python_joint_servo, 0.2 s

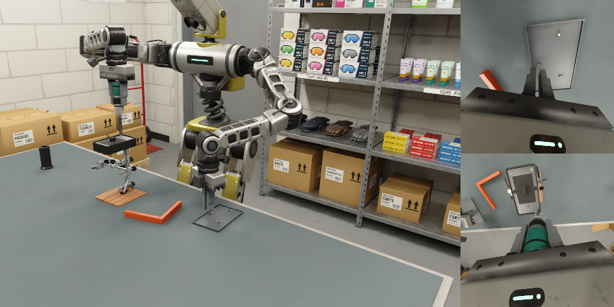R joints 99 29 -84 93 -82 100 -115, 454 -100 322, 1 0 -100, 0 -100 0, 34. L joints 53 44 -71 83 -115 80 -164, 470 258 34, 0 0 -100, 37 93 0, 8. Torso joints 441. Base. Camera 1419 835 595, -83 -44 -33, -48 88 2
right.servo_j([1.723, 0.505, -1.463, 1.627, -1.434, 1.743, -2.000])
right.gripper.move(0.034)
left.servo_j([0.931, 0.763, -1.247, 1.455, -2.006, 1.388, -2.859])
left.gripper.move(0.008)
torso.move(0.441)
base.move(0.000, 0.000, 0.000)

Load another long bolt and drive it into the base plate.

right.servo_j([1.716, 0.506, -1.467, 1.629, -1.438, 1.736, -2.000])
right.gripper.move(0.000)
left.servo_j([0.932, 0.762, -1.247, 1.453, -2.005, 1.389, -2.859])
left.gripper.move(0.009)
